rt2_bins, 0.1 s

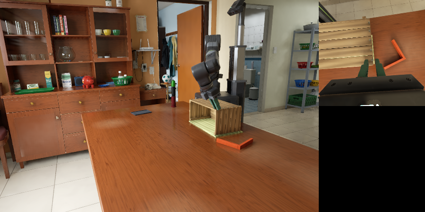R 236 631 933, -46 -13 -88, -26 97 0, 20. Base. Camera 626 1699 1210, -7 -97 -23, -100 8 -3

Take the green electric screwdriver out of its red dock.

0 128 128 128 128 128 128 209 128 128 128
